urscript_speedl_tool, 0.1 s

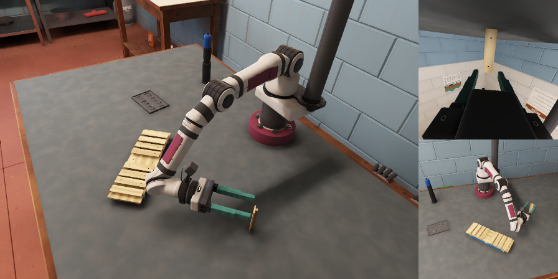R 120 590 428, 96 0 -28, 28 0 96, 46. Camera 685, 3 66 75, 100 -4 0

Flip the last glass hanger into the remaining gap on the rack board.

speedl(in_tool([0.000, -0.006, 0.036, 0.00, 0.00, 0.00]), a=5)
rq_move(109)
